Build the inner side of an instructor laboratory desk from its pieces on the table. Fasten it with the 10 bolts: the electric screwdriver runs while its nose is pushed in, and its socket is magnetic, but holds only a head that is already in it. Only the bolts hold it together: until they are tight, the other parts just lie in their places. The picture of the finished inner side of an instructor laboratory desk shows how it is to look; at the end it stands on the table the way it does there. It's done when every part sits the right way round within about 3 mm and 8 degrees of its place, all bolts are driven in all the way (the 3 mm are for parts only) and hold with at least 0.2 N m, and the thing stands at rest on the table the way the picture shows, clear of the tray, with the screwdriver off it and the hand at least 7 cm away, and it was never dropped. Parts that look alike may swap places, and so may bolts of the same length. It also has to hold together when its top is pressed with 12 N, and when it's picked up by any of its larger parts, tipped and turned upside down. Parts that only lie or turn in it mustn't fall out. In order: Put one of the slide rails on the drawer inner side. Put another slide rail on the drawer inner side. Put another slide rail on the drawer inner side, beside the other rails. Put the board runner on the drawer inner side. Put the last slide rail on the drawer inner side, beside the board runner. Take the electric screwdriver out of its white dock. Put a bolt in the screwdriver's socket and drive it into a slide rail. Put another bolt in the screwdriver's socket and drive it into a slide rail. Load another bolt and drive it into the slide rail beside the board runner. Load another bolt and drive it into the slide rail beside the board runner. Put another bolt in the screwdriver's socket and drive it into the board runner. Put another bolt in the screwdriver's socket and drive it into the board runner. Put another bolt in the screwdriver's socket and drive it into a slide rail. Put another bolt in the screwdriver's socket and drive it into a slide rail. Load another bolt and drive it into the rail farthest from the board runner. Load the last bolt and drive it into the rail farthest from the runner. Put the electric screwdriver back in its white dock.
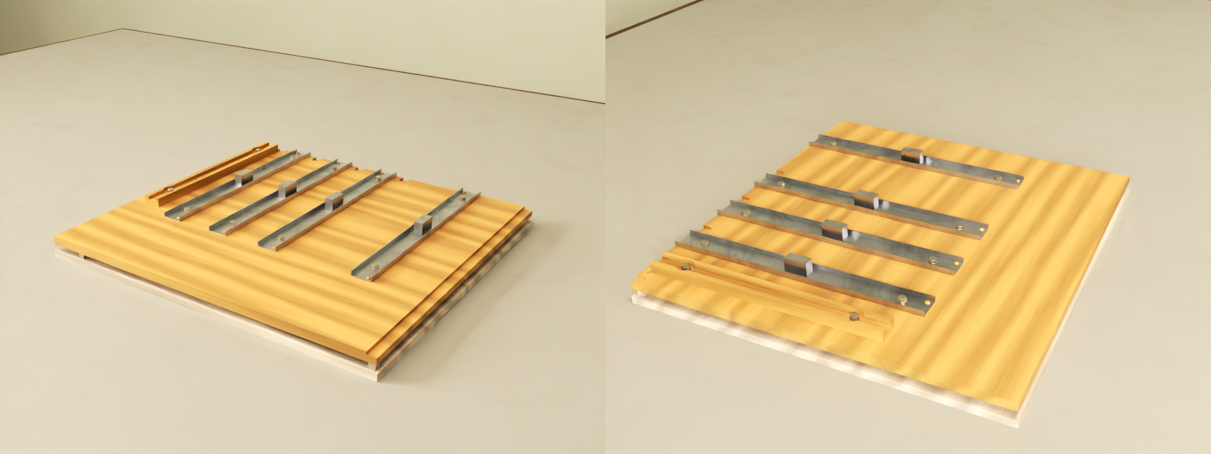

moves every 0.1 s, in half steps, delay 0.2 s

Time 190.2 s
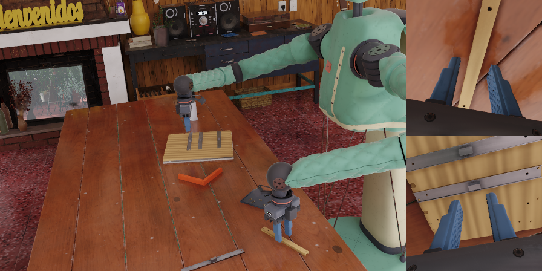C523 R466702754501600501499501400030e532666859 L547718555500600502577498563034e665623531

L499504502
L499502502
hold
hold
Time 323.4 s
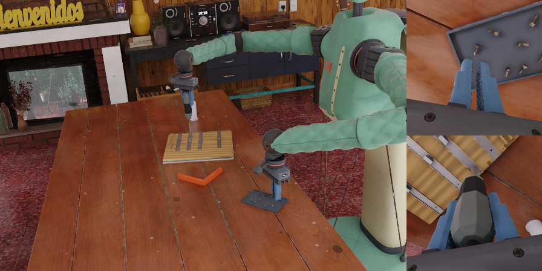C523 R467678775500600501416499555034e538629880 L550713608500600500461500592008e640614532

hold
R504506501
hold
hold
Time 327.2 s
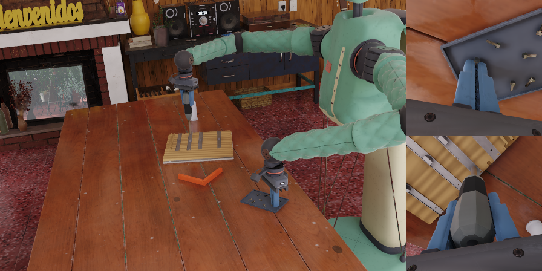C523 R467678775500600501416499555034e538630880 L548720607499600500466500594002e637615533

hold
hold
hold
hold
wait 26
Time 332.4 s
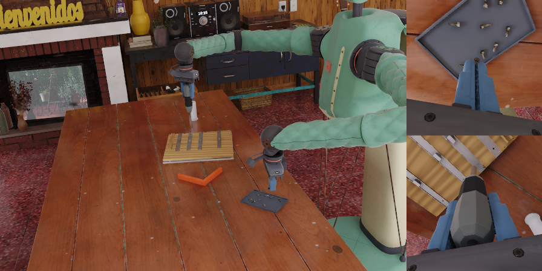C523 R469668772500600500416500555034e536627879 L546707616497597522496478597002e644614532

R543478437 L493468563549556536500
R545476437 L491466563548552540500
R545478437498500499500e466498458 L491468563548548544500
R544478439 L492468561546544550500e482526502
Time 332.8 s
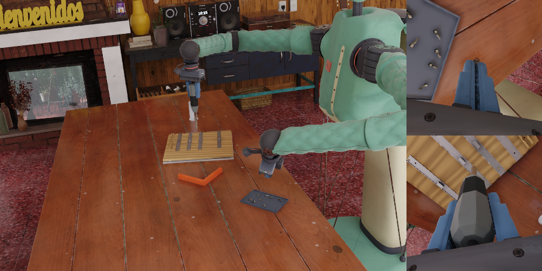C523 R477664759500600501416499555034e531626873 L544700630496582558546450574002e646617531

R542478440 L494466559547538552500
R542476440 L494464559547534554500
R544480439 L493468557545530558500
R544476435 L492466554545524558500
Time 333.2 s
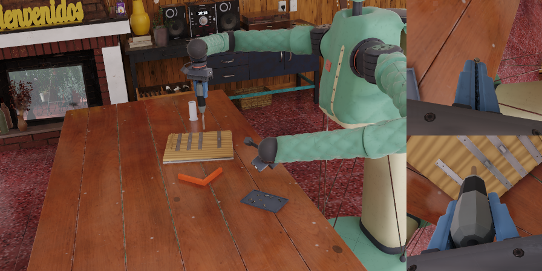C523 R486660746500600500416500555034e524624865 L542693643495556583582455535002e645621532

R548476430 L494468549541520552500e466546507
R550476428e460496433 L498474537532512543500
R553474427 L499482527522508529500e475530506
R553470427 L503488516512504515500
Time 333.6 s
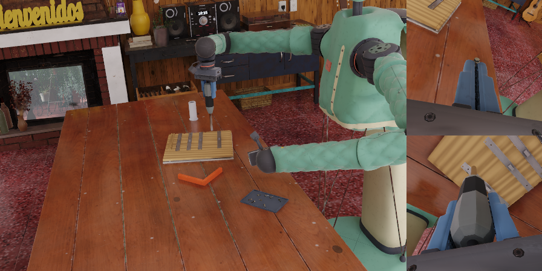C523 R496656731500600500416500555034e517624853 L540687654496525597599487508002e641630533

R550472428 L502492507
R551476427e467490419
R552472423e469456419 L501496503e489504502
R551472425e472450421
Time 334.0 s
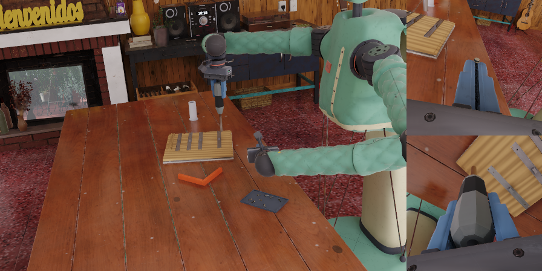C523 R506652715500600500416500555034e509620838 L540685657497514599600500503002e639634533

R551474427
R551468425
R553474427e480484412
R553472427 Le491510501
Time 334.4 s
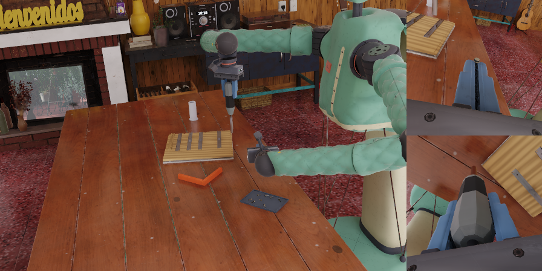C523 R517646697500600500416500555034e503612821 L540684657497514599600500503002e638633533

R552474429e488484411
R552476429
R550470428
R548476430
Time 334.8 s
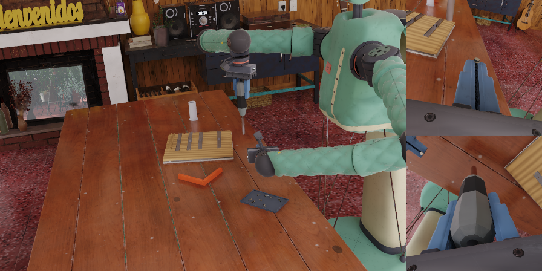C523 R529642681500600500416500555034e500608801 L540685657497514599600500503002e638635533

R543484432
R535492440
R527498452
R516502467
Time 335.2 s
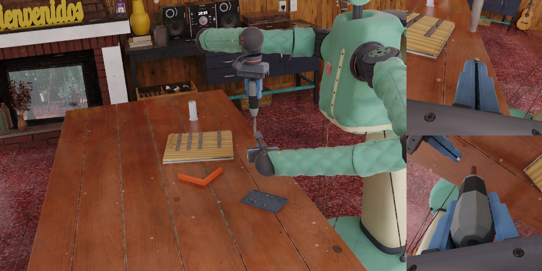C523 R538638665500600500416500555034e499603783 L540685657497514599600500503002e638635533

R510502484
R506500496
hold
hold
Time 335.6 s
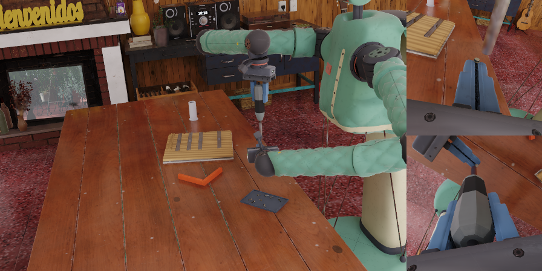C523 R542639657500600500416500555034e500603774 L539685657497514599600500503002e638635533

hold
hold
hold
hold
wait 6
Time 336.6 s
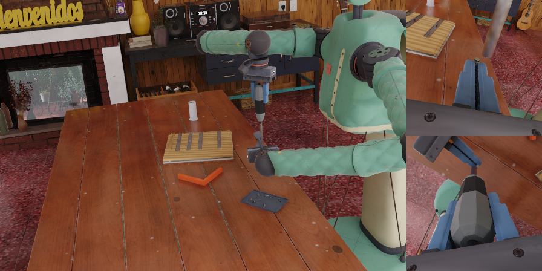C523 R542639656500600500416500555034e500603773 L540685657497514599600500503002e638635533

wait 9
R501496503
R498500506
R495502509
R492504510
R495508509
R498510506 L501496503
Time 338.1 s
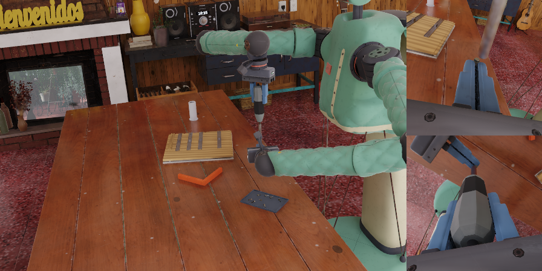C523 R541640657500600500416500555034e499604774 L540685657497514599600500503002e638635533

R499508502
R499506502
R502506501
hold
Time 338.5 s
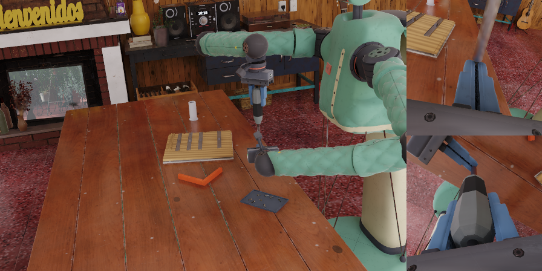C523 R540643658500600500416500555034e499606775 L539685657497515599600500503002e638635533

hold
R501498503
R501494503
hold
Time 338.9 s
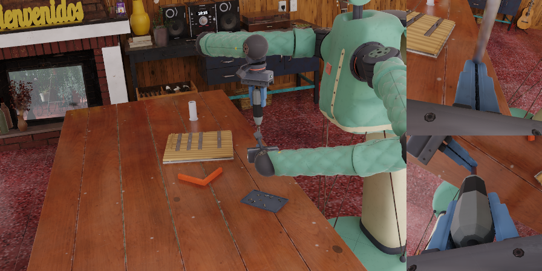C523 R540643658500600501416500555034e499606775 L539685657497515599600500503001e638634533

R503496503
hold
hold
hold
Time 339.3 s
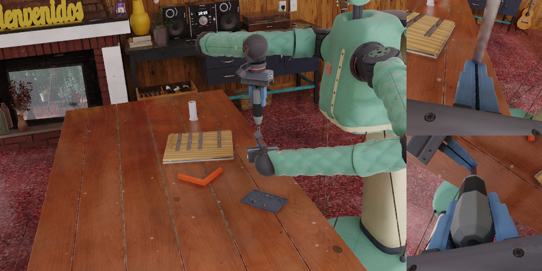C523 R540643658500600500416500555034e499606775 L539685657497514599600500503001e638635533

hold
hold
hold
hold
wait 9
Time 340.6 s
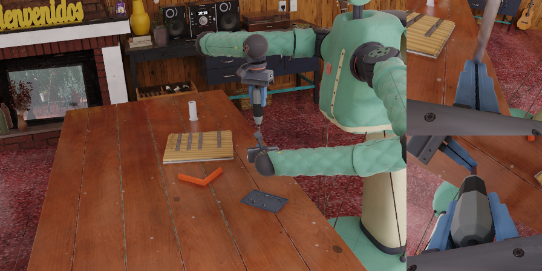C523 R540643658500600500416500555034e499606775 L539685657497514599600500503001e638635533

hold
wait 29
L501496503500500500514
hold
hold
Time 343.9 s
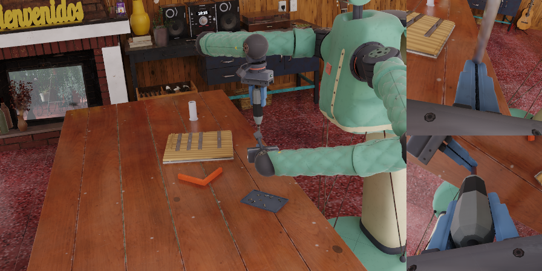C523 R540643658500600500416500555034e499606775 L539685657497514599600500503001e638635533

hold
hold
R501492503 L503498499
R501488504 L503498492
R497484508 L502498482494500500500
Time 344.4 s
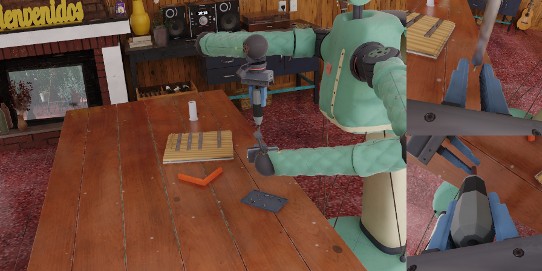C523 R540643658500600500416500555034e499606775 L539684657497514599600500503015e638635533

R490482516 L501502473484500499500
R475486529 L498512468466498495500
R462496544 L497524465450496487500
R449506556 L497530467437490480500
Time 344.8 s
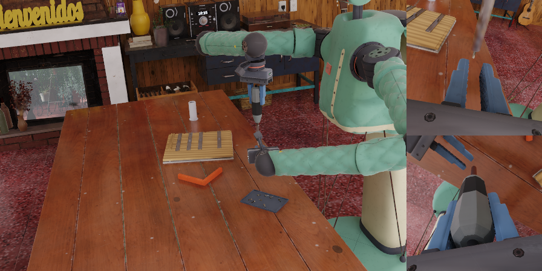C523 R539641659500600500416500555034e499605777 L540685653497520598600500503015e641633533

R442514564 L496534469433484475500e474452502
R442516564 L496534469436476470500
R444518563 L497532467440468466500
R447520562 L498530468445460464500
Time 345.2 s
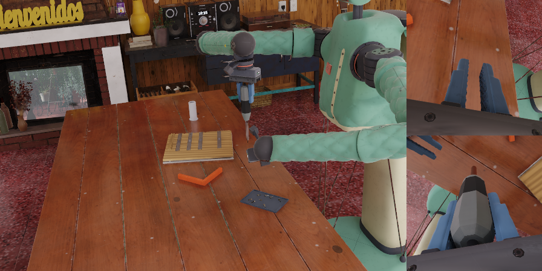C523 R529643670500600500416500555034e499608791 L539692646496558581599489513015e640624532

R445518561 L496524469451450464500e448468510
R442518563 L497524472455440465496
R442518564 L498522474459432467500
R441520566 L500522475464426469500e449482514
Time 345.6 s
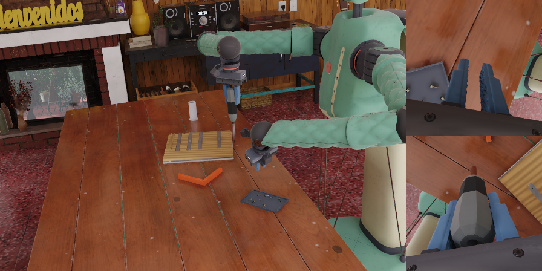C523 R516648683500600500416500555034e500612807 L538698638496586551585476547015e633616533

R442518564e516524558 L498518476471420475500
R439518566 L498518476472412478500e456490512
R437516567 L499516478477406479500
R438518569 L498516480481402483500e458488511
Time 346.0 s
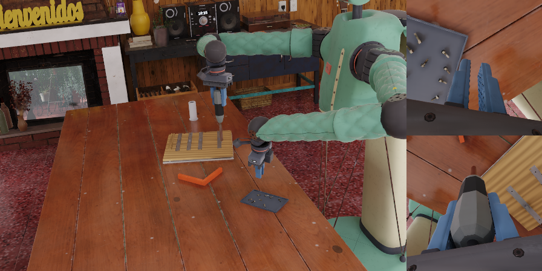C523 R503654697500600500416500555034e503616822 L537704632497597525541479589011e625613535

R439528572e520532551 L500522481484400486500
R433520570 L498514482486400491500
R433528572 L497514484487398494500
R435524571 L499514485491398495500
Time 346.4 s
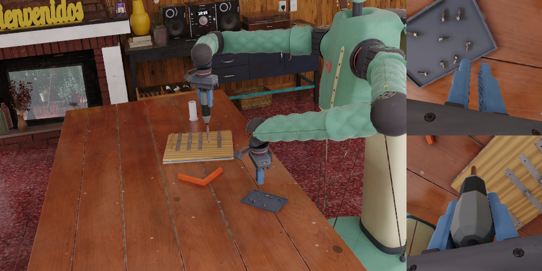C523 R489658711500600500416500555033e508618835 L537707627499600508469492595011e619610537

R438518568 L498508487495400496500
R444518563 L500510487496404499500e488510504
R457518551 L499508491496416499500
R468514538 L500506494498432499500
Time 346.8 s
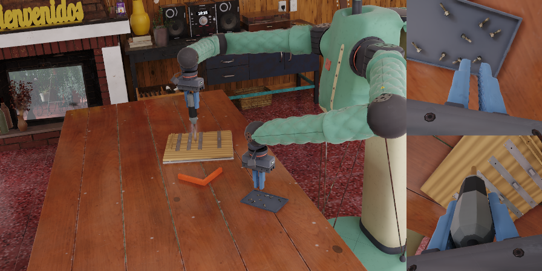C523 R474665726500600500416500555034e513622846 L536711624500600501412499547011e618613537

R483510519 L501504496498456499500
R495502509 L501500496498476499500
R501498504 L501498498500490500500
L502498501
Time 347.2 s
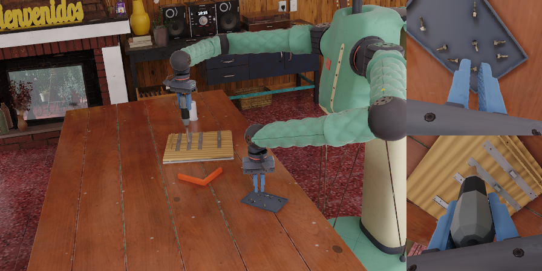C523 R466669734500600500416500555034e515624850 L536713622501600499400500499011e618614537

hold
hold
hold
hold
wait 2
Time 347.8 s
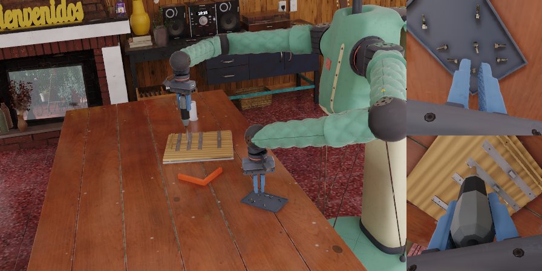C523 R466670734500600500416500555034e516624851 L536713622501600500400501494011e619615537

hold
hold
hold
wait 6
R501496503
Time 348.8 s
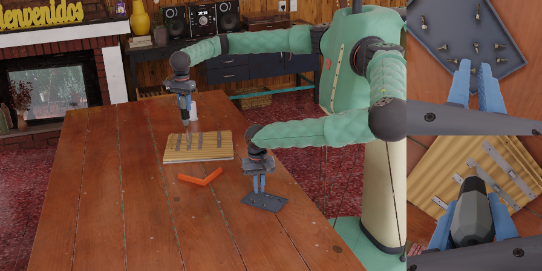C523 R466670734500600500416500555034e516624851 L536713622501600500400501494011e619615537

R501500503
R501502503
R501504503
R503506503
R503508503
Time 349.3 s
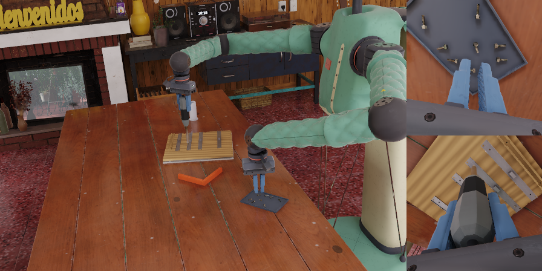C523 R466671734500600500416500555034e516624851 L536713622501600500400501494011e619615537

R501506503
R501504503
R501502503
R501500503
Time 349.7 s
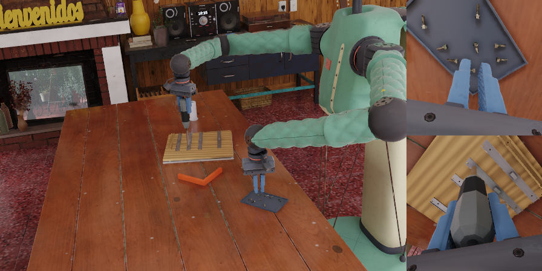C523 R466673734500600500416500555034e516626851 L536713622501600500400501494011e619615537

R502500501
R504500501
hold
R501498503
